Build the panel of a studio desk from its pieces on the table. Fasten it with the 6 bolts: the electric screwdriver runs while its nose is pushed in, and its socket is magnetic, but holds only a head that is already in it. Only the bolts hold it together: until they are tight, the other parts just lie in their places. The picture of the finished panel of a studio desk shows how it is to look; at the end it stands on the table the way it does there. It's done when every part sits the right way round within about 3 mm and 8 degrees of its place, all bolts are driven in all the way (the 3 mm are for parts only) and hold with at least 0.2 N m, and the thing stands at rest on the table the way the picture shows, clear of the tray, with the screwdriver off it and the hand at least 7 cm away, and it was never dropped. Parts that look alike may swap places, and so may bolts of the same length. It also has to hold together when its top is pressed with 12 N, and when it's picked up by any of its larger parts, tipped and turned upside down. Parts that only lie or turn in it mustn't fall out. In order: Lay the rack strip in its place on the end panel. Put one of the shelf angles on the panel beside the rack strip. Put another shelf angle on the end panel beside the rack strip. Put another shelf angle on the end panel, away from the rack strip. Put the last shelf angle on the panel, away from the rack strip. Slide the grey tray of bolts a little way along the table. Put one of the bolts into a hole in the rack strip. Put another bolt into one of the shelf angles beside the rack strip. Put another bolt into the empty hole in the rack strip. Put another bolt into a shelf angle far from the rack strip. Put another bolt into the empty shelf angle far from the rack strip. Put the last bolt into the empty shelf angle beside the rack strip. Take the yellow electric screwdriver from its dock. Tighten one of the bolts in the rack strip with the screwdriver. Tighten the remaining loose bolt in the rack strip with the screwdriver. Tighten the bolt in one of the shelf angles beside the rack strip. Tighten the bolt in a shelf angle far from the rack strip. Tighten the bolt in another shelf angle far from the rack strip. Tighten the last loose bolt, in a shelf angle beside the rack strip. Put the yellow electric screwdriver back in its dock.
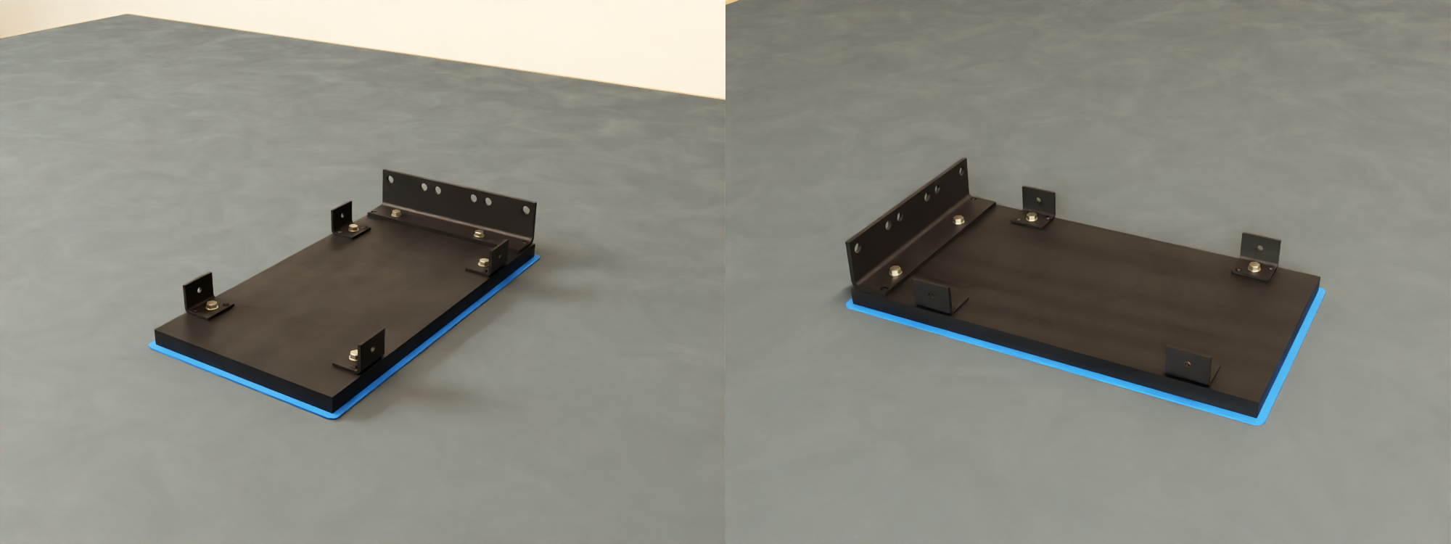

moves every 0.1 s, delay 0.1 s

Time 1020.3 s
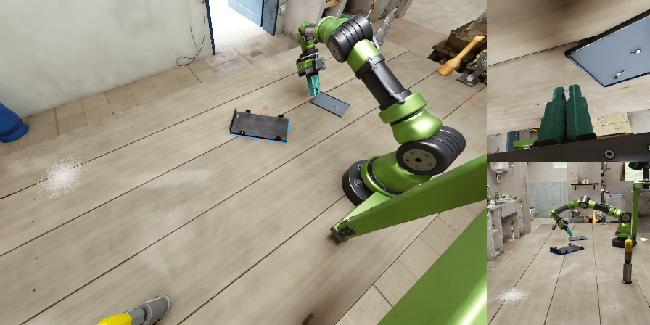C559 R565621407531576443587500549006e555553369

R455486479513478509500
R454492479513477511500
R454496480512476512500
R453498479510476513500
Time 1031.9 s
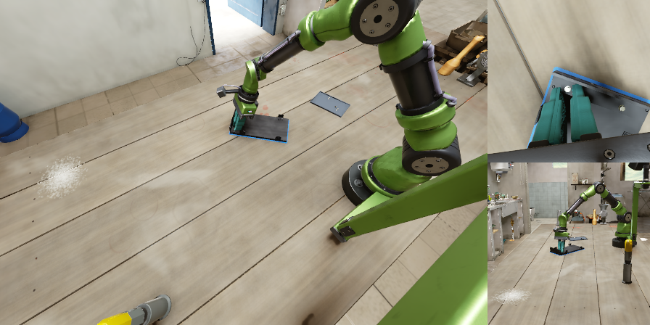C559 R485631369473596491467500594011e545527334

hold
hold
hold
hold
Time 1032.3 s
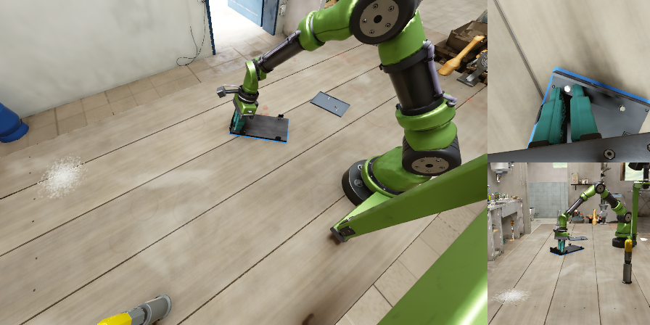C559 R485631369473596491467500594011e545527334

hold
hold
hold
hold
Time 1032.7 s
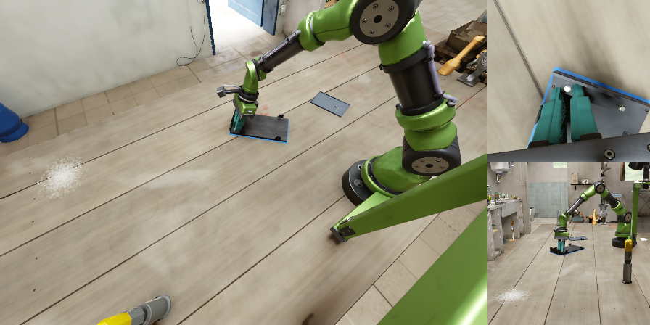C559 R485631369473596491467500594011e545527334

hold
hold
hold
hold
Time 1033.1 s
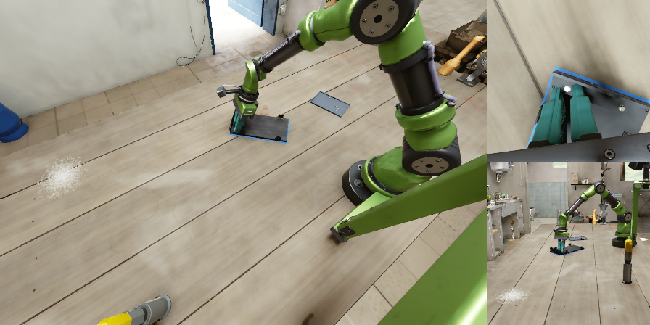C559 R485631369473596491467500594011e545527334

hold
hold
hold
hold
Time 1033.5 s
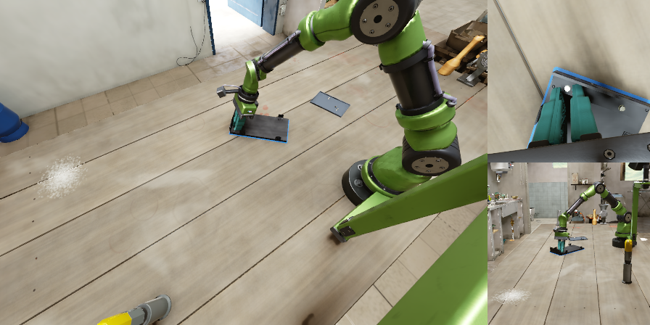C559 R485631369473596491467500594011e545527334

hold
hold
hold
hold
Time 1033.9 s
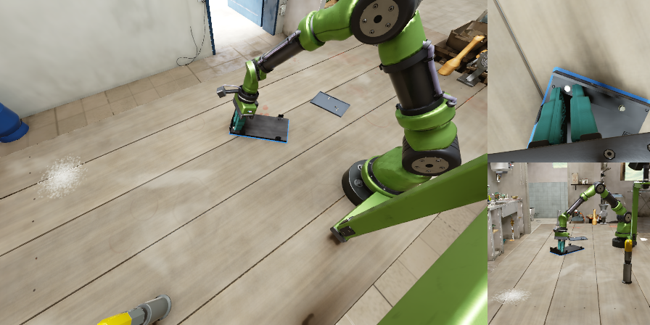C559 R485631369473596491467500594011e545527334

hold
hold
hold
hold
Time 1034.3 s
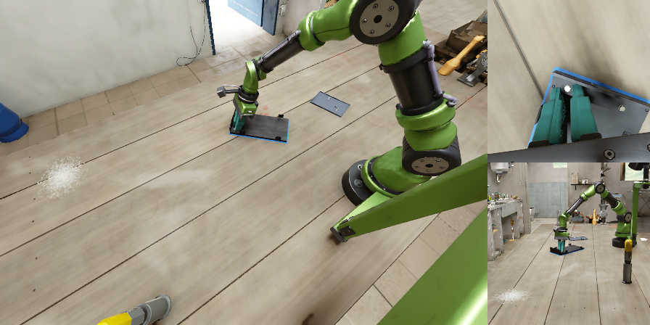C559 R485631369473596491467500594011e545527334

hold
hold
hold
hold
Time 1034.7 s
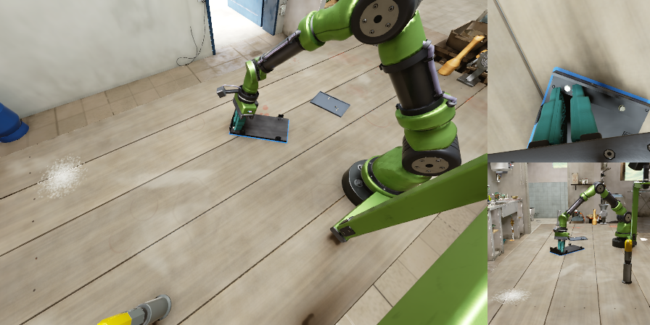C559 R485631369473596491467500594011e545527334

hold
hold
hold
hold
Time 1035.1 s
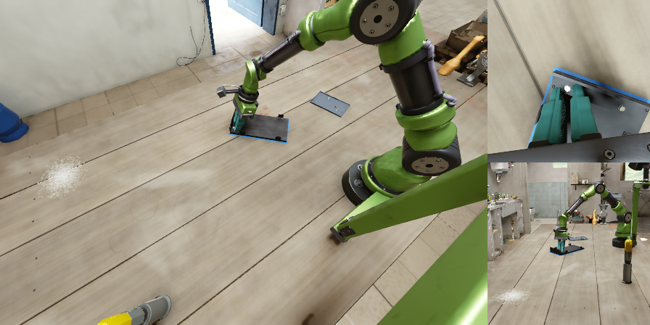C559 R485631369473596491467500594011e545527334

hold
hold
hold
hold
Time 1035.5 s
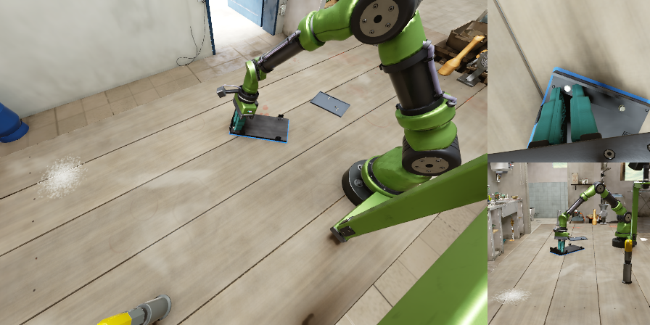C559 R485631369473596491467500594011e545527334

hold
hold
hold
hold
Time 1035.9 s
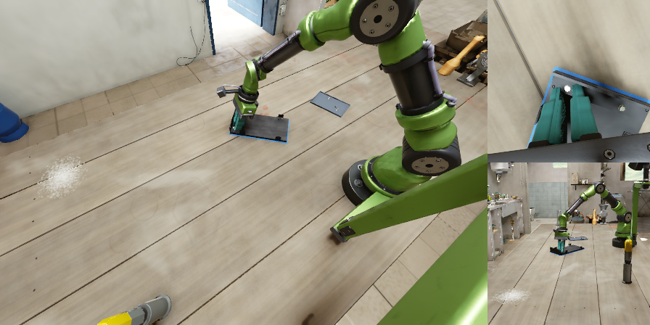C559 R485631369473596491467500594011e545527334

hold
hold
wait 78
R500500500
R500497500
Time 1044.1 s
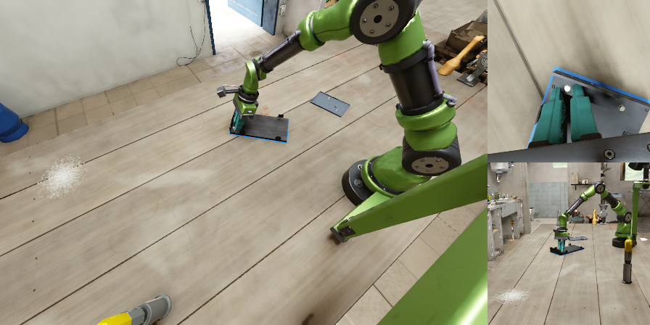C559 R485631369473596491467500594011e545527334

R499493500
R499489499
R500489500
R502489501500502499500
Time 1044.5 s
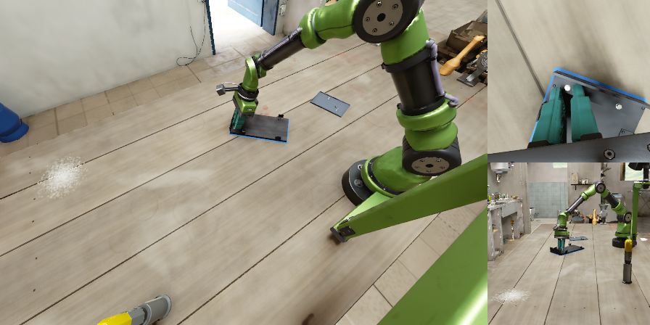C559 R485629369473596491467500594012e546526333

R506488503500506498505
R517487507501512496500
R529486512501518494500
R538485517501523493500
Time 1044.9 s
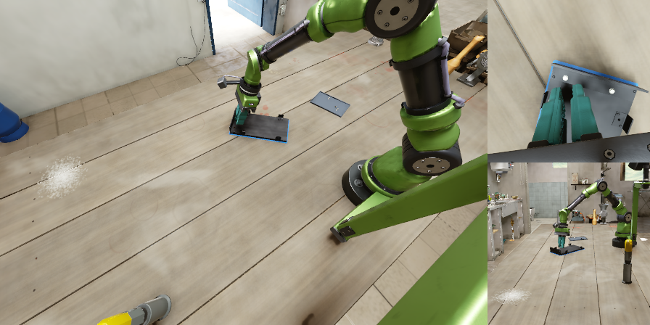C559 R489623371475597494476500597012e548523330

R543486519500526492497
R544489519499527491500
R544493520498527490500
R544496520497528490500
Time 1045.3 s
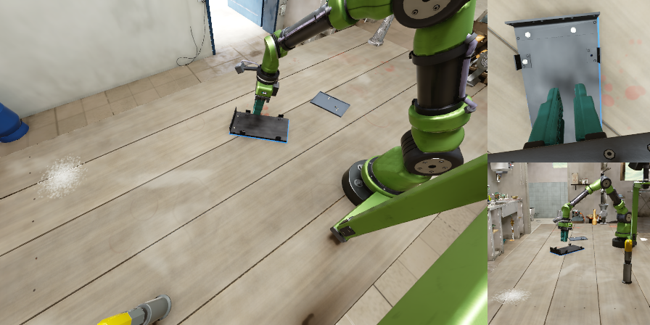C559 R507617379486599501514501599015e553518326

R544499519497528491500
R544500519496527492500
R544500519495527492500
R544499519494528493500
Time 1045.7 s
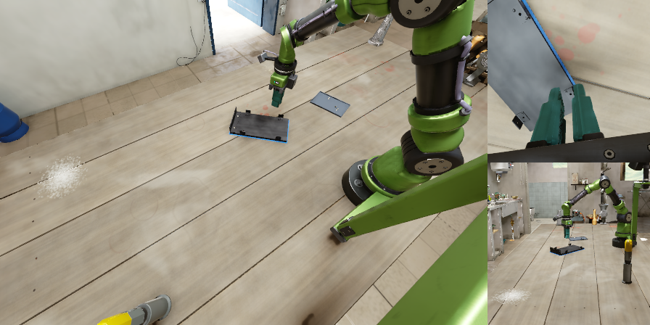C559 R526617388499600499553501585014e553519327

R544500518493528493500
R543501519493527494500
R542501520493527495500
R543501520492527496500
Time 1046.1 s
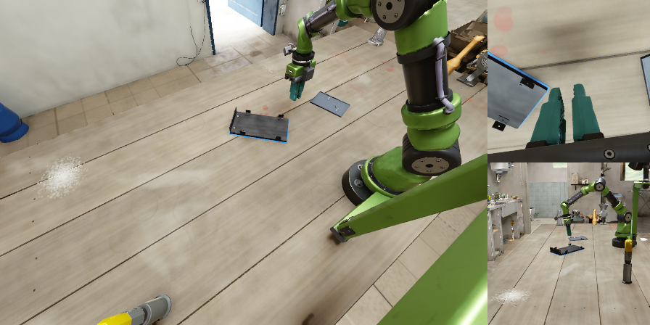C559 R545616397507599488584501555014e551523336

R544502520491527497500
R544504521491528498500
R544505521492528499500
R545507519492527500500
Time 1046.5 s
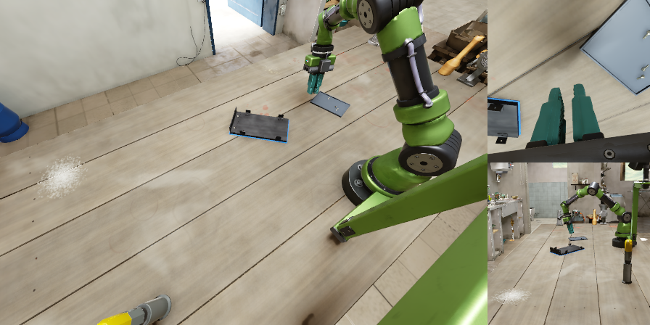C559 R564617406503596472599501515014e555530351

R544508517492525500500
R539509516493522501500
R530510513494518501500
R519511508496512501500
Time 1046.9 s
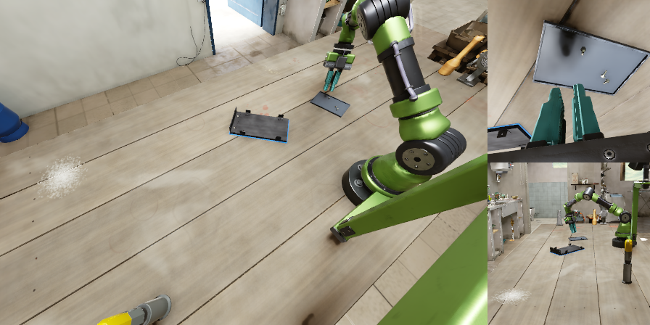C559 R583621414490592462597501477014e565540367

R509511504498507501500
R504508502499504500500
R501505500500502500500
hold
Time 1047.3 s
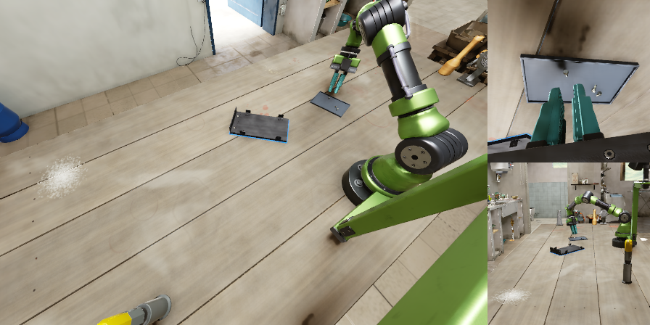C559 R588625417484590459593500464014e570546373

hold
hold
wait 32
R500501500497500501500
R500502499493500503500
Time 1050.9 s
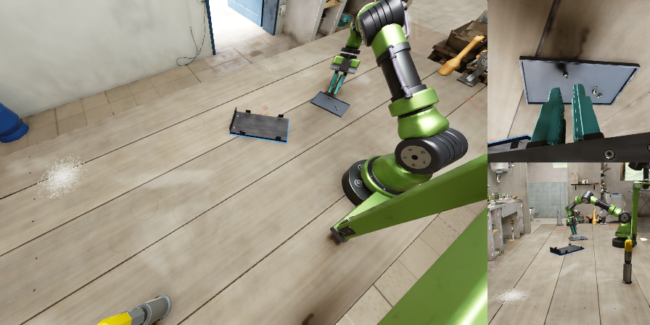C559 R588625417484590459593501464014e570545373

R500504499488500505500
R500505499485500506500
R500506499484500506500
R499506498484501507500
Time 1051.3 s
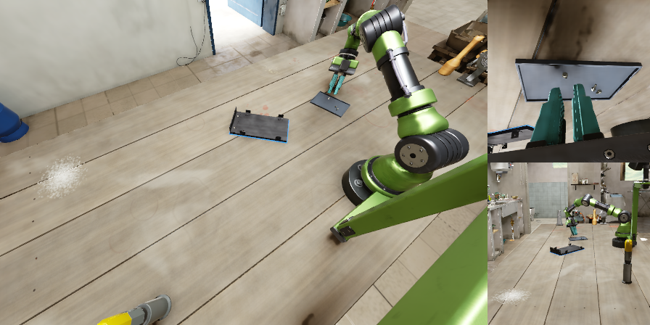C559 R588627416479581445593500464014e577553378

R499505498486501506500
R499505499487500505500
R499506500490500504500
R500506500495501503500
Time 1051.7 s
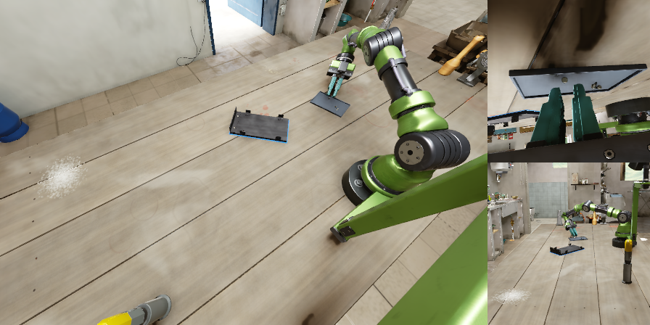C559 R588629416472565429593500464014e589566384

R500504500e512508501
R500502501499500500500
R500501500
hold
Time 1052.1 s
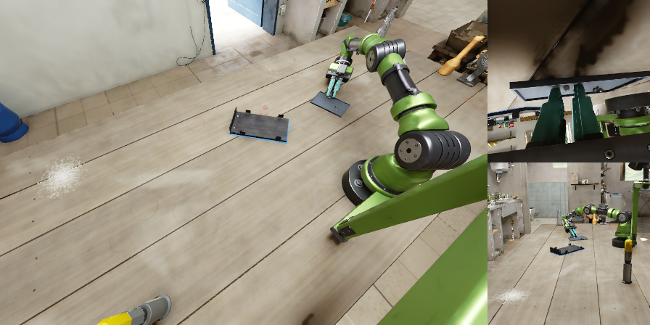C559 R588631416470560426593500463014e595571385

hold
R500500500500500500497
hold
hold
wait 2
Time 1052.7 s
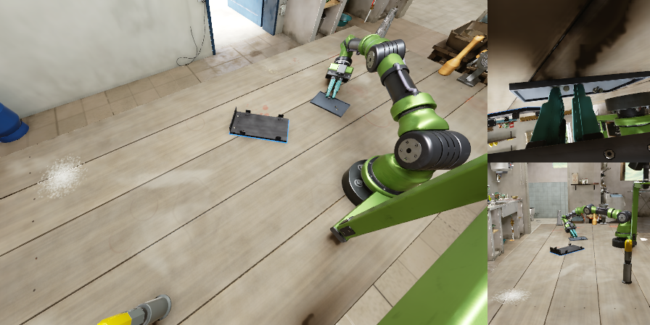C559 R588631416470560426593500463014e595571385

R500500500500500500497
hold
R500500500500500500497
hold
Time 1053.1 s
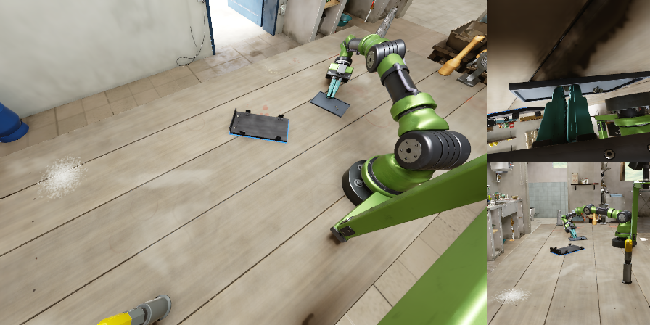C559 R588631416470560426593500463007e595571385

hold
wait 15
R500496500501499500500
R499490500501496500500
R495484497503490499500e494480497
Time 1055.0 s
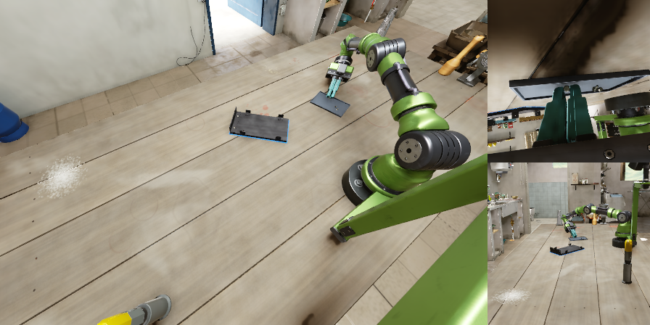C559 R588630416471561426593501464006e595570385

R491481493506483498500
R486481488508478498500
R483482485509475499500
R481484484509473500500
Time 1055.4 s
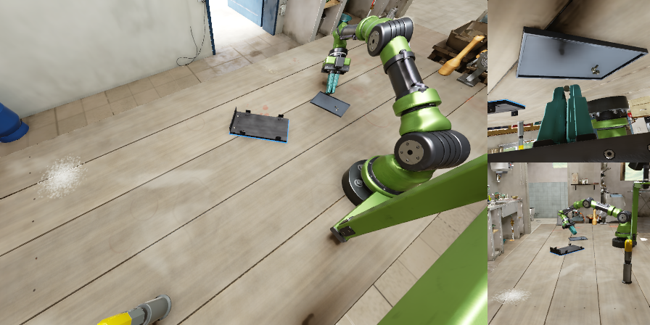C559 R583622412493568427600501491006e587557382

R480487485509472500500
R480490486509472501500
R480492487509473503500
R480494488509473504500
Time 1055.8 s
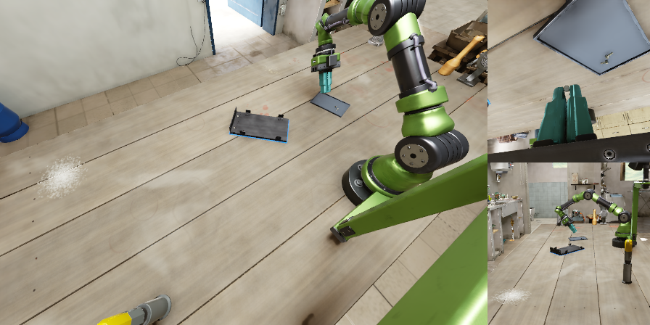C559 R574617405520578441595501532006e574540371

R481495489509473504500
R481497490508473505500
R480499490507473506500
R479499490506473507500
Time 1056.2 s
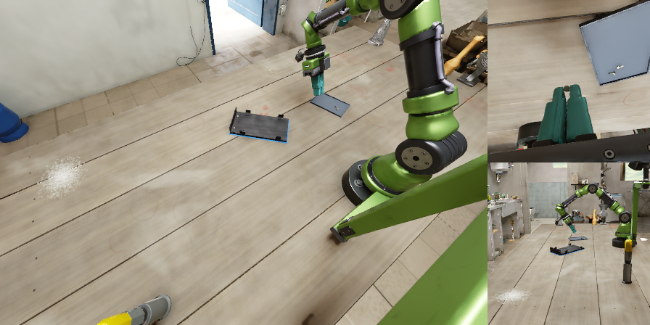C559 R566615400534586463573501568006e568528359

R479499490506473508500
R480499490505473508500e506482479
R480499489504473508500
R480500488503473509500
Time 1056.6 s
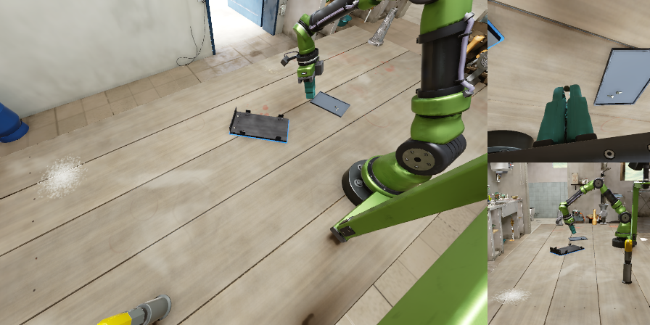C559 R557615395534593485539501592006e569520348

R480500487502473510500
R481500487502473510500
R481501486501473510500
R481501484499473509500
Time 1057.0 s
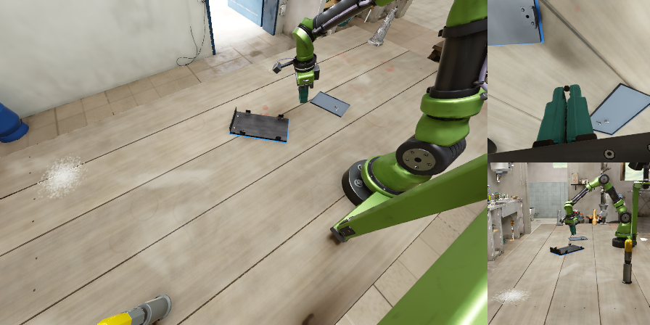C559 R548615389523597500498500600006e572514340

R482501483498473509500
R482501483497473510500
R481501483496473509500
R481502483495473508500
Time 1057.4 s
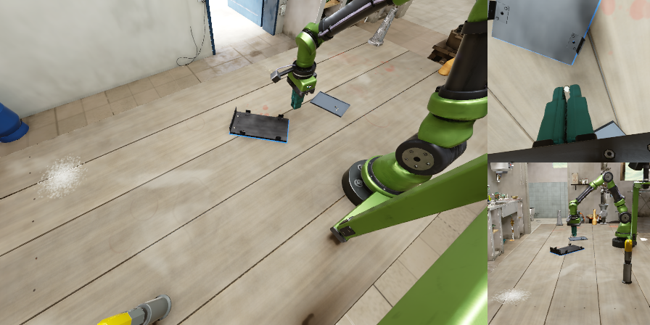C559 R540616382508600504458500591006e577510335

R482503482494473508500
R484505481494473508500
R485507479493473507500
R486508478492473506500
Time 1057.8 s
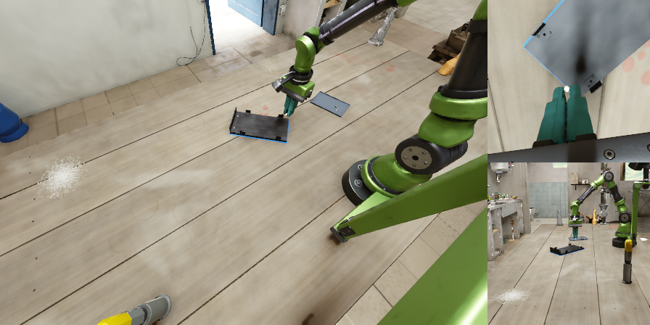C559 R533617373496600496425500566006e579510335

R487510478492473505500e501507516
R488512480492475504500
R490514483492477503500
R493515488494484502500
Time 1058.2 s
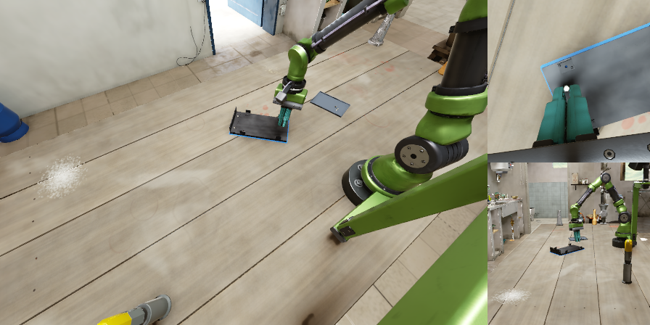C559 R527622364494598482405500532006e579513342

R497515495497491502500
R499511499498495501500
R500506500499497500500
R500503500
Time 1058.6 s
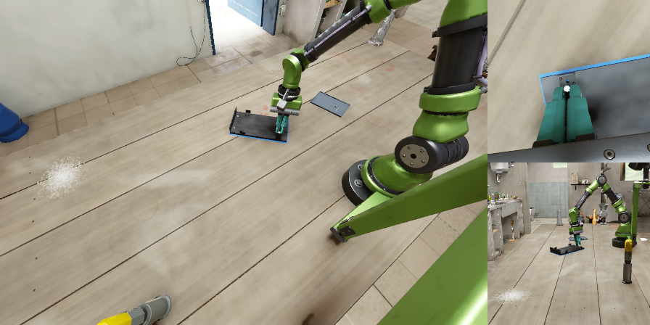C559 R526628362495597476402500519006e576517348

hold
hold
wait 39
R500502498498500500500
R499505496496500501500
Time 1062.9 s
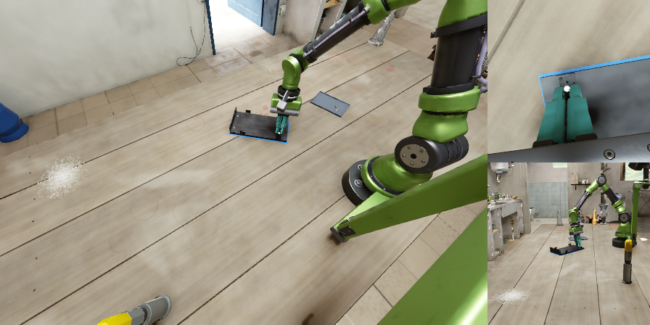C559 R526628362496597476402500518006e576517348

R499505497497500501500
R500504498
R500503499499500500500
R500502500
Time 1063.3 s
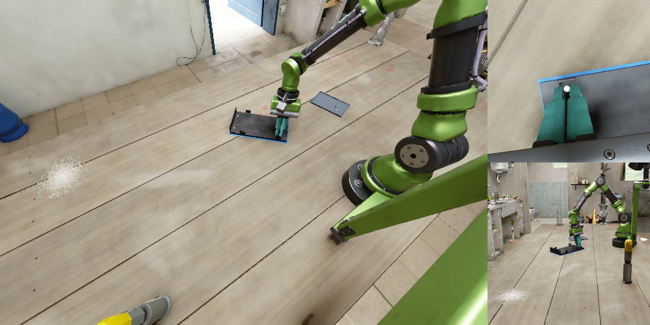C559 R526630361495596472402500518006e576518350

R500501501
R500501500
R500502500
hold
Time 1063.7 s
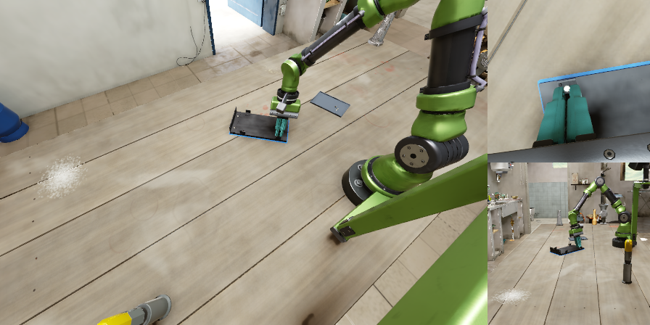C559 R526631361495596472402500518006e576519351

hold
hold
hold
hold
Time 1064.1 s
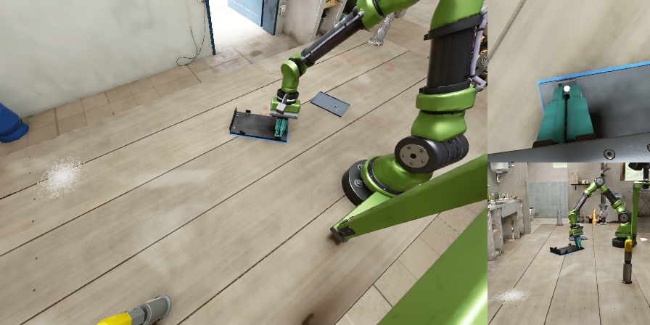C559 R526631361495596472402500518006e575519351

hold
hold
hold
R500500500500500500506
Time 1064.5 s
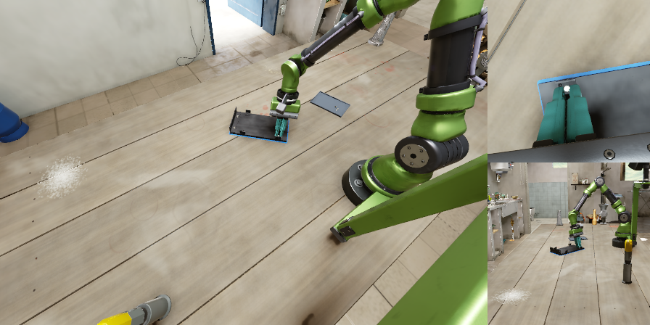C559 R526631361495596472402500518006e575519351

hold
hold
hold
hold
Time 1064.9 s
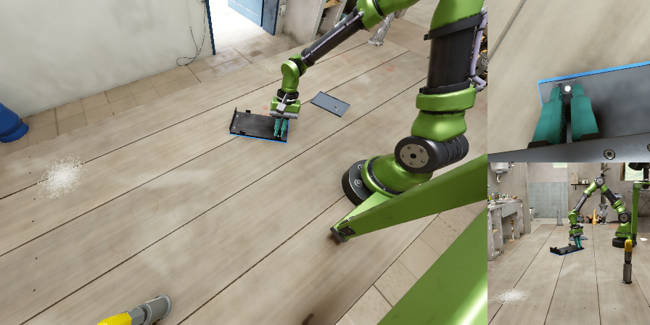C559 R526631361495596472402500518012e575519351

hold
hold
hold
hold
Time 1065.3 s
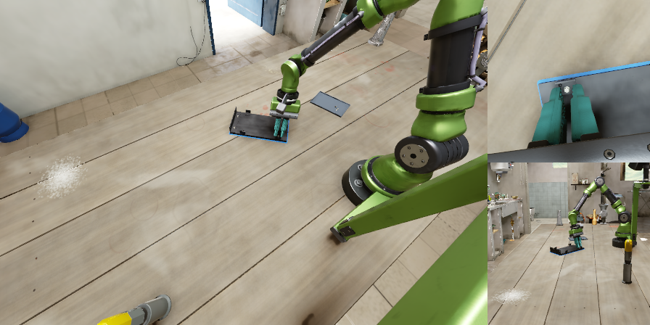C559 R526631361495596472402500518012e575519351

hold
hold
hold
hold
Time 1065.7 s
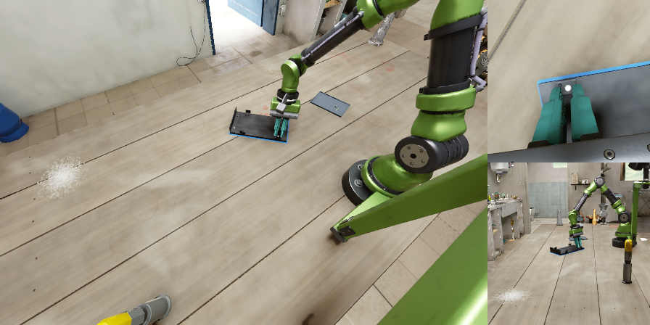C559 R526631361495596472402500518012e575519351

hold
hold
hold
hold
